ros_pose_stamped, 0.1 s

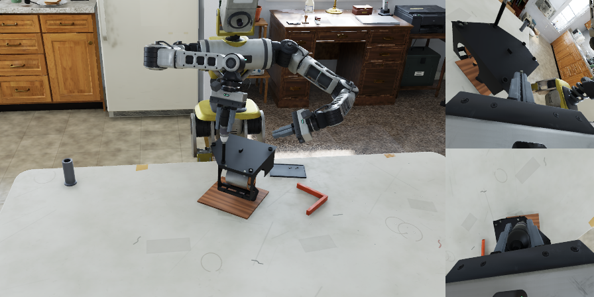R 529 -124 333, 27 -18 -95, -53 -85 1, 30. L 446 83 250, -26 -86 -43, -90 7 42, 2. Base. Camera 1886 -377 1037, -85 16 -49, 17 99 3
right_pose: {position: {x: 0.5292, y: -0.1240, z: 0.3335}, orientation: {x: 0.948, y: -0.273, z: 0.157, w: 0.048}}
right_gripper: {position: 0.0302}
left_pose: {position: {x: 0.4460, y: 0.0834, z: 0.2498}, orientation: {x: 0.652, y: -0.539, z: 0.204, w: 0.493}}
left_gripper: {position: 0.0016}
base: {forward: 0.0000, left: 0.0000, turn_left: 0.000}

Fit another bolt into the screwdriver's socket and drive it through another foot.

right_pose: {position: {x: 0.5302, y: -0.1238, z: 0.3280}, orientation: {x: 0.948, y: -0.274, z: 0.158, w: 0.046}}
right_gripper: {position: 0.0000}
left_pose: {position: {x: 0.4673, y: 0.0697, z: 0.2476}, orientation: {x: 0.539, y: -0.614, z: 0.303, w: 0.491}}
left_gripper: {position: 0.0003}
